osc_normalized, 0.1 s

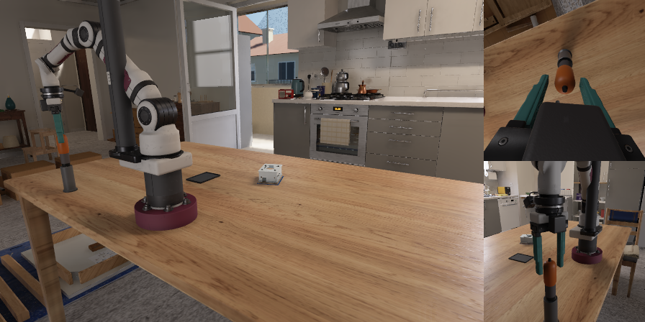R -58 482 192, 1 -1 -100, 42 91 0, 52. Camera -507 -701 372, 74 62 -25, 63 -77 -3

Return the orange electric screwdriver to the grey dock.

[-0.004, -0.001, 0.080, 0.000, 0.000, 0.000, -0.30]
